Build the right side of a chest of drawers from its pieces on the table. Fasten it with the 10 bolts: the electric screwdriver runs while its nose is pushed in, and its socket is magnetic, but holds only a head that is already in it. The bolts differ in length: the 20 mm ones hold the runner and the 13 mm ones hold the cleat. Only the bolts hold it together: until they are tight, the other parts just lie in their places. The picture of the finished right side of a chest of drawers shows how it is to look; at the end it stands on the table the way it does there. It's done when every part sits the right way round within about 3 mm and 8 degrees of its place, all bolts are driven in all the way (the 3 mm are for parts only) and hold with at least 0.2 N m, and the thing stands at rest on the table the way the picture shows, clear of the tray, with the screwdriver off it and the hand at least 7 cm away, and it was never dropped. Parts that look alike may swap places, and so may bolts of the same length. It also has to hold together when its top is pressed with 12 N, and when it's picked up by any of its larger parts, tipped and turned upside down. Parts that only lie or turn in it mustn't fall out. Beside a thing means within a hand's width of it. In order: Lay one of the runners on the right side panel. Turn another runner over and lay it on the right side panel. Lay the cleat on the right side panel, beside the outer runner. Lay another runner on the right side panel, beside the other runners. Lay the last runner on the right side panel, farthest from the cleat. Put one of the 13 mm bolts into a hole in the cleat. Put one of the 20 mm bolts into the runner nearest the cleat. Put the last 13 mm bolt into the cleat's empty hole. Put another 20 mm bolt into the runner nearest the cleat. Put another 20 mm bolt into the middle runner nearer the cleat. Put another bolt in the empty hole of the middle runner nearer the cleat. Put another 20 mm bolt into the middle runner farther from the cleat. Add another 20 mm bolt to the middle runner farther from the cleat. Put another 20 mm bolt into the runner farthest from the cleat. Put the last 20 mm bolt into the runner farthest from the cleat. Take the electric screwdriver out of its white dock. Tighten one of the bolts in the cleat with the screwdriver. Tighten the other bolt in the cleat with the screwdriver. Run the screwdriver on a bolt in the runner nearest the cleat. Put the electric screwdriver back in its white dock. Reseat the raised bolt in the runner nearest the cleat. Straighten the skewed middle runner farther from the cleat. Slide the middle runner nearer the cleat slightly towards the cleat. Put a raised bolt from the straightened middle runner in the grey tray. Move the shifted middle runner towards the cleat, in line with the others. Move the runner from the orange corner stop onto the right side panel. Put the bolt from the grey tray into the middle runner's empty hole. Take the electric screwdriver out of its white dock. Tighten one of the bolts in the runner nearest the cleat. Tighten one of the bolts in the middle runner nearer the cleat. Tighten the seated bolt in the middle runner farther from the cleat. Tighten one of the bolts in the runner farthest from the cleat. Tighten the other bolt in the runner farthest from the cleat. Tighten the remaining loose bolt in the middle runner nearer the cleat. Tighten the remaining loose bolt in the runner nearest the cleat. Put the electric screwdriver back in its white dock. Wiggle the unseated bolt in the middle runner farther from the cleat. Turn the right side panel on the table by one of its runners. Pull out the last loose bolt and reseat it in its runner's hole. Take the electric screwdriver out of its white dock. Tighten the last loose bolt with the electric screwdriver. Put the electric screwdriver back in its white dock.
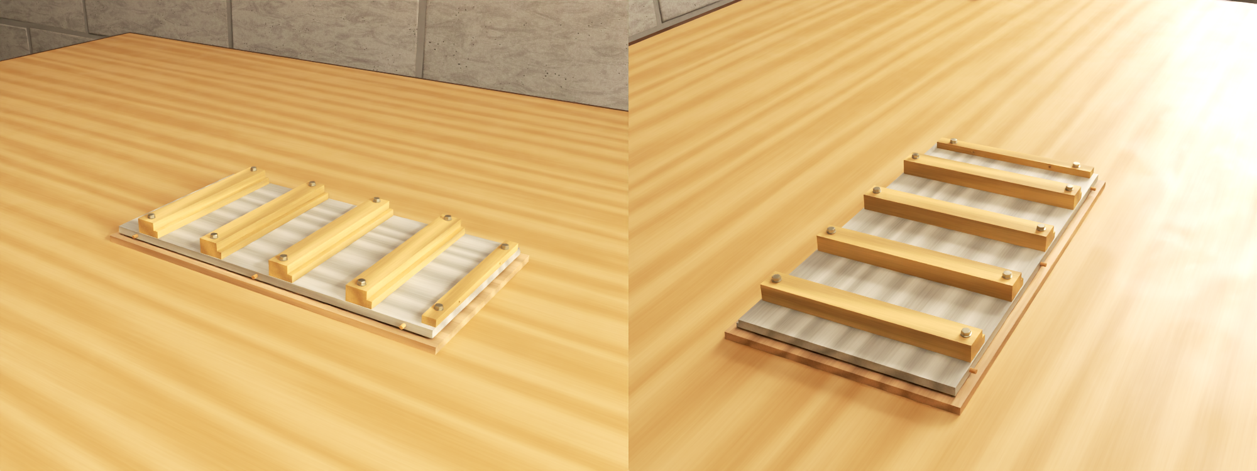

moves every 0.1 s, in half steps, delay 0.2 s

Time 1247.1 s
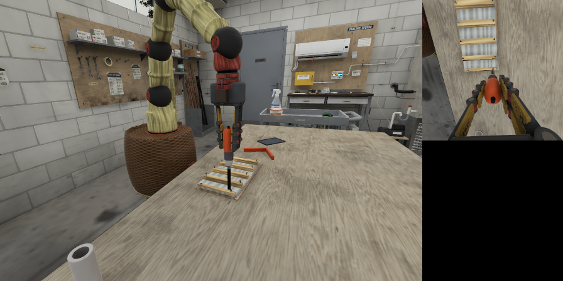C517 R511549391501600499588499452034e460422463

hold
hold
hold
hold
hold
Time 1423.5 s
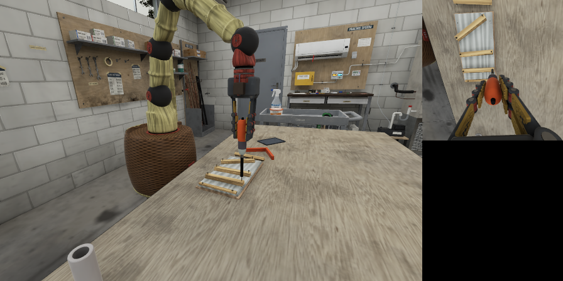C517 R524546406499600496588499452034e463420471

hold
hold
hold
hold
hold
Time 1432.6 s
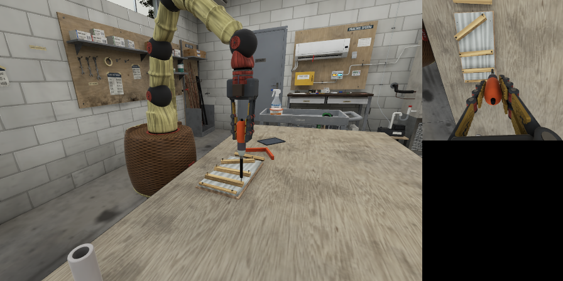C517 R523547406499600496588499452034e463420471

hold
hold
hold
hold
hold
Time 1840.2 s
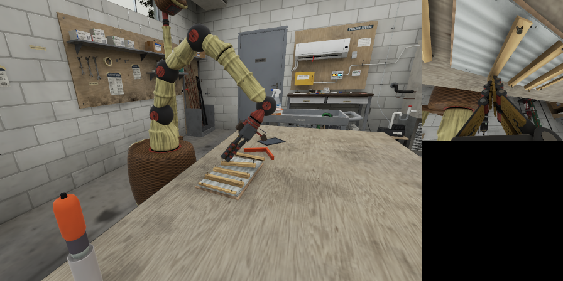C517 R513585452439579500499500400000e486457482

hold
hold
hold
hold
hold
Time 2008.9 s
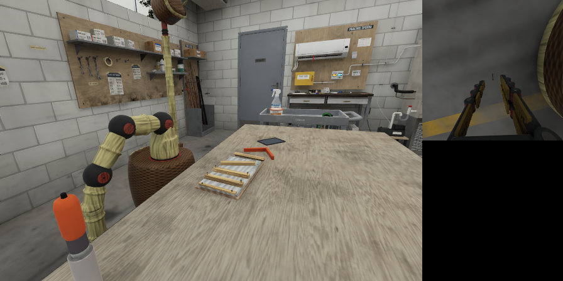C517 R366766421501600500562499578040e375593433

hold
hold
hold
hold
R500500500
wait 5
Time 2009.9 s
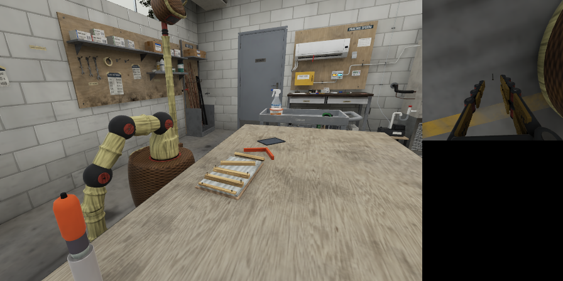C517 R366766421501600500562499578040e375594433

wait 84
R500500500500500500490
R502504501
R503512499500500500480
R503520497
R503530497500502500482
R506538502
R504538500
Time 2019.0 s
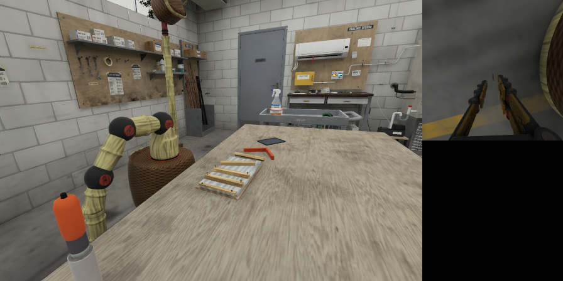C517 R366769420501600500562499578023e376597433

R503534497
R503526497
R502520501
R501514503497500501503
R500508500
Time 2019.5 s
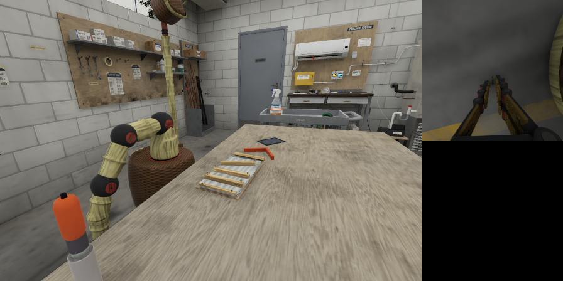C517 R367779420502600501563498578014e379607436

R500504500
R500500500
R499498502500500500503
R500496500500500500495
R500496500
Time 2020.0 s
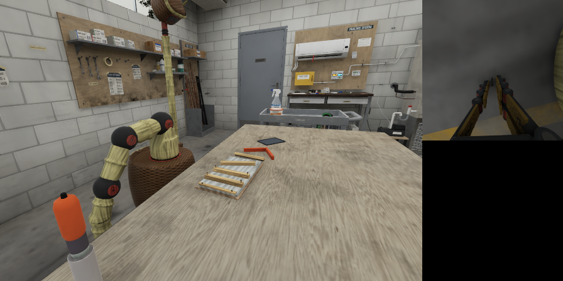C517 R367782420501600500563499578017e380610437

hold
R500498500500500500505
hold
hold
hold
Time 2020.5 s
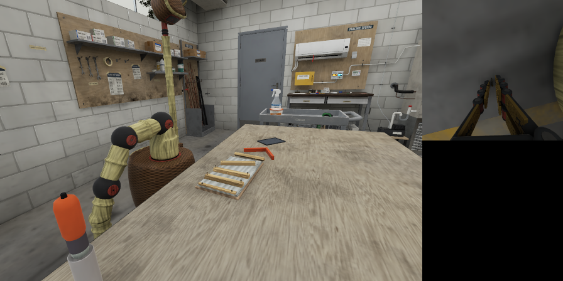C517 R367782420501600500563499578011e380610437

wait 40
R500496500500500500503
R500498500500500500503
R500500500500500500503
R500502500500500500503
R500502500500500500503
R502502501500500500495
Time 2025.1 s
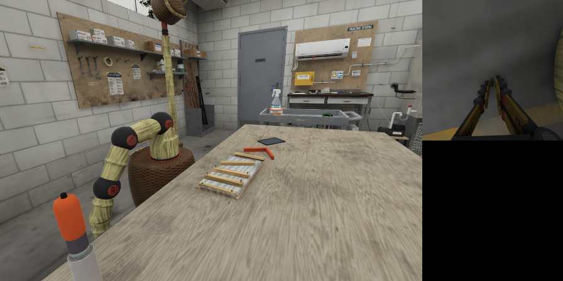C517 R367783420501600500563499578013e380611437

R502502501
R500500500
R497500501499500502506
hold
R500500500
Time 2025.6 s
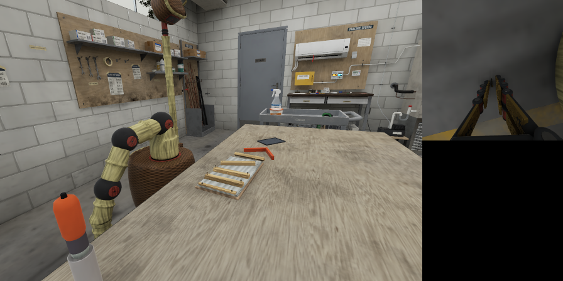C517 R367784420501600500563499578015e380612437

R500498500
R500500500
hold
hold
hold
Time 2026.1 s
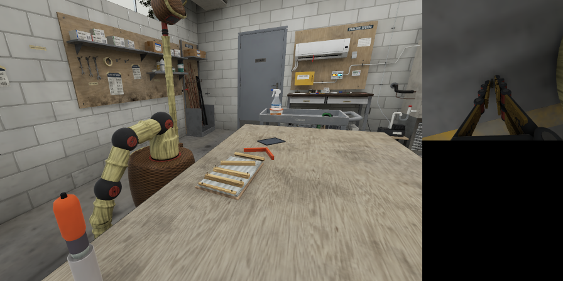C517 R367784420501600500563499578011e380612438

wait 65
R501502498500500500494
hold
hold
hold
hold
R502500501
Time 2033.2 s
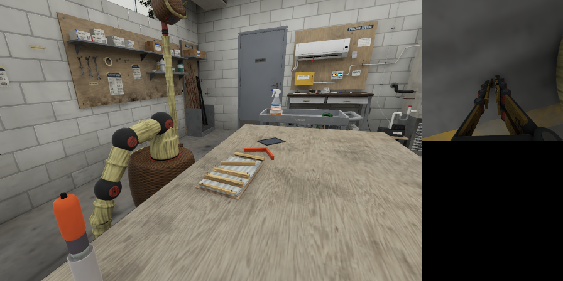C517 R367784420501600500563499578010e380612437

hold
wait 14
R502496501
R502492501
R500482500
R500472500
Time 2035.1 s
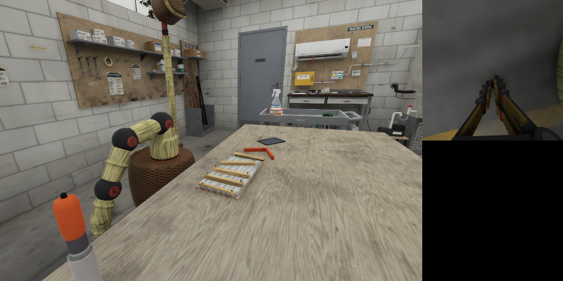C517 R367784420501600500563499578006e380612437

R501462503
R500456504
R500454500
R500456500
R500466500
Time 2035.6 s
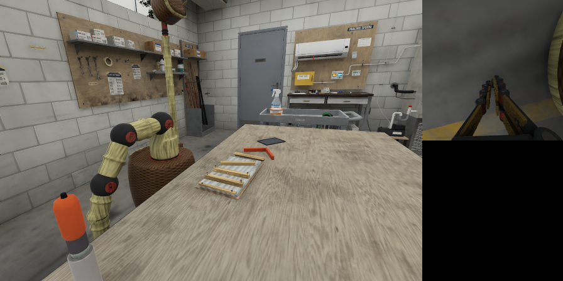C517 R367777420501600500563500578006e378604435

R500478500
R502490501
R502494501
hold
hold
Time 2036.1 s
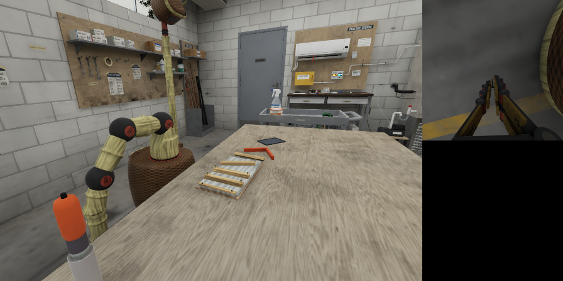C517 R367770420501600500563499578006e377597433

R500498500
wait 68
R500490500
R500480500
R498460499
R498440499
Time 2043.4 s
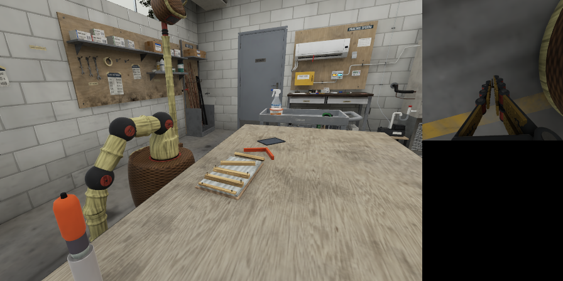C517 R367768420501600500563499578006e377595432

R499422497
R500410500
R503402499
R503396499
R504396500
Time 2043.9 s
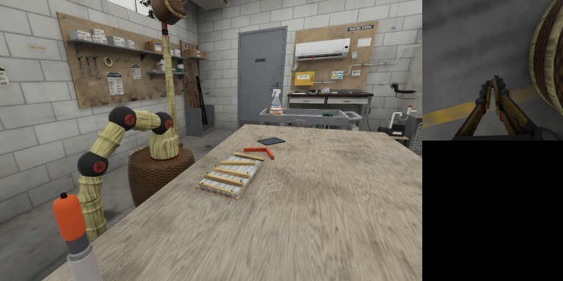C517 R367750420501600499563500578006e375580430

R500396500
R499398502
R501398503
R501396503
R501394503e510402514
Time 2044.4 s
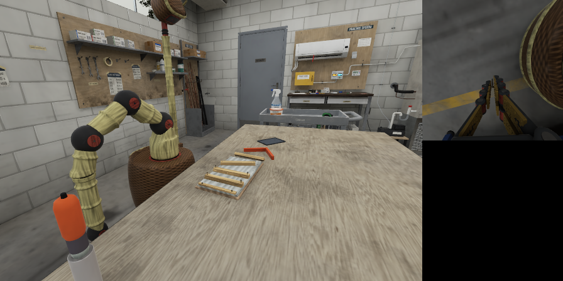C517 R367723420500600499563500578006e375553430

R498394499
R497394497
R500398500e516408525
R500394500
R501396498
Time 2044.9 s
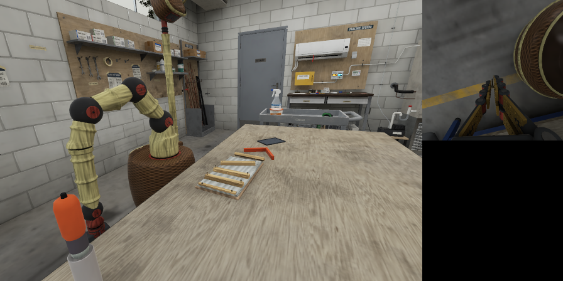C517 R367696420501600500563500578006e378526434

R503400497
R505398493
R509398493
R510398491e536424540
R509398488
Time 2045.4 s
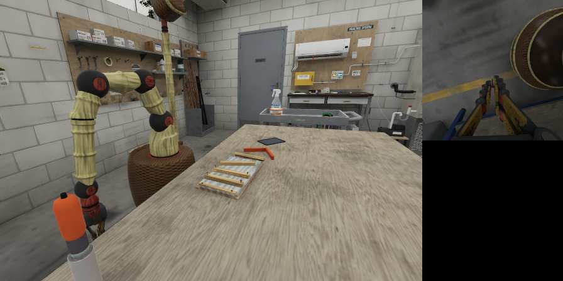C517 R368669419500600500563500578006e385501443

R511396489
R511394487
R511396487
R509398488
R507398488e538448551
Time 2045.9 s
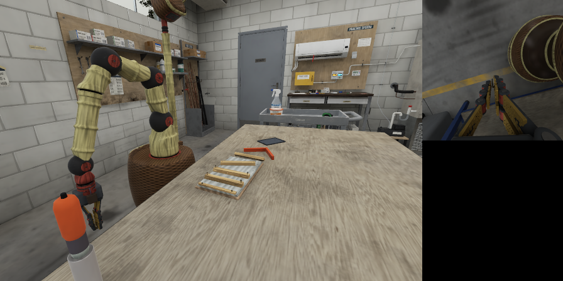C517 R371642416500600499563500578006e395481454

R506398490
R507398492
R509396493
R510404491
R510414491
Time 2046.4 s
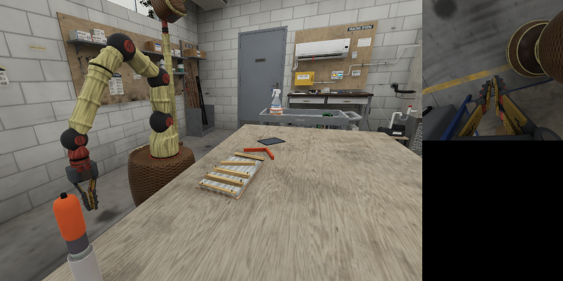C517 R373613413500600499563500578006e408463471

R507432494
R506452496
R504472500
R502486501
hold
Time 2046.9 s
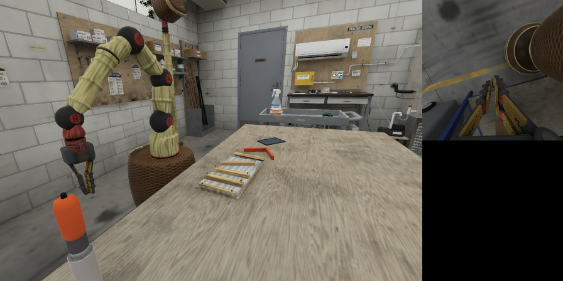C517 R375598412501600500563500578006e413458478

hold
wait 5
R500494500
R500490500
R499480502e500486500
R501468503e499470497
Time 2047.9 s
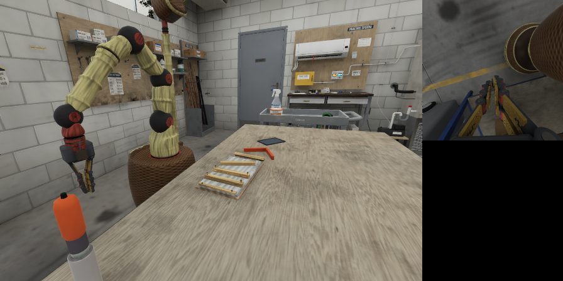C517 R375597412501600500563499578006e413457479

R500456500e497458497
R500448500e498450495
R499440502e499442497
R501432503e499434497
R501430503e497432497
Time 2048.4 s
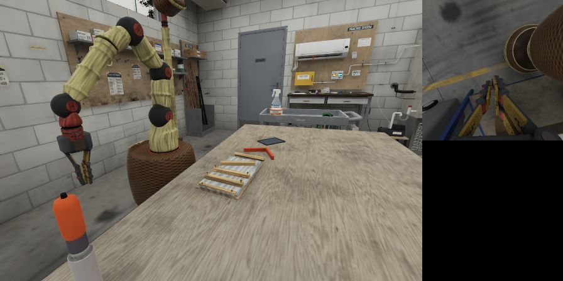C517 R375586412501600500563500578006e413448479

R499428502e497432497
R499432502e497434497
R501436503e498438495
R501444503e498446495
R500452500e497456497
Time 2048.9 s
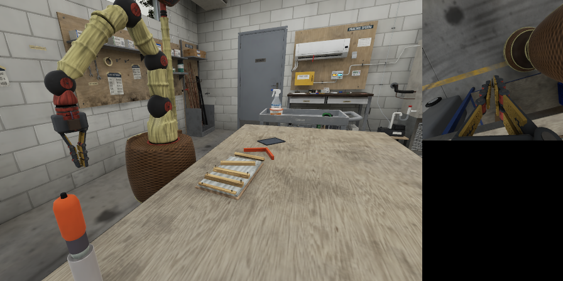C517 R375567412501600500563499578006e413427479

R499464502e497468497
R501476503
hold
hold
hold
